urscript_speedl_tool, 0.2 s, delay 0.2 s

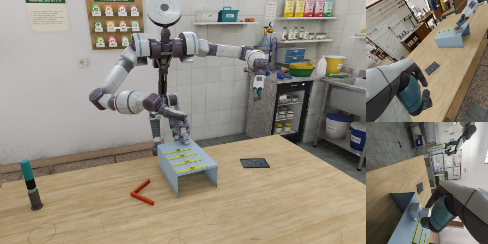R -1 562 1243, 34 69 -64, 91 -8 40, 14, tips 22 33 153, 23 79 155, 9 56 78. L 476 477 1571, 0 100 0, 18 0 98, 1, tips 24 -43 133, 27 -74 135, 9 -54 92. Base. Camera 752, 0 37 93, 100 1 0

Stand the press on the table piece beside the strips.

speedl(in_tool([0.006, 0.000, 0.006, 0.00, 0.00, 0.00]), a=5) # right
rq_move(255) # right
set_thumb([0.000, 0.000, 0.000]) # right
set_index([0.000, 0.000, 0.000]) # right
set_middle([0.000, 0.000, 0.000]) # right
speedl(in_tool([0.000, 0.000, 0.000, 0.00, 0.00, 0.00]), a=5) # left
rq_move(253) # left
set_thumb([0.000, 0.000, 0.000]) # left
set_index([0.000, 0.000, 0.000]) # left
set_middle([0.000, 0.000, 0.000]) # left
set_base([0.000, 0.000, 0.00])
